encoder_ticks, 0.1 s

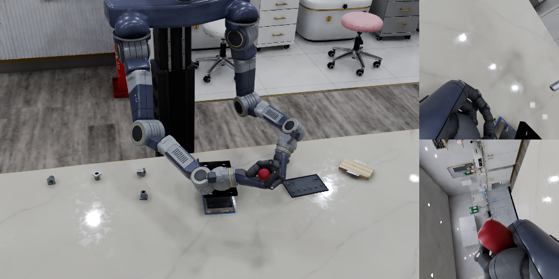R joints 3 47 -30 40 136 -51 28, 669 58 311, -4 77 63, 80 40 -44, 0, tips 35 62 104, 20 35 71, 5 36 68, -9 32 64, -22 31 60. L joints 36 12 -29 85 56 -71 45, 503 97 87, 0 -97 -26, -77 -16 62, 0, tips 18 -40 106, 20 -52 108, 6 -45 63, -10 -43 56, -22 -42 51. Torso joints 592. Base. Camera 1615 -572 1149, -75 33 -57, 38 92 2
2081,2585,1707,2506,3591,1472,2365,0,35,62,104,20,35,71,5,36,68,-9,32,64,-22,31,60,2461,2179,1720,3014,2680,1235,2559,0,18,-40,106,20,-52,108,6,-45,63,-10,-43,56,-22,-42,51,592,0,0,2048

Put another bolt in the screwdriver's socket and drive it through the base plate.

2082,2586,1704,2509,3587,1477,2369,0,34,64,103,21,46,57,5,44,59,-10,41,55,-21,39,48,2458,2182,1720,3014,2677,1235,2577,0,18,-44,103,20,-47,105,6,-45,63,-10,-43,56,-21,-42,51,593,0,0,2048
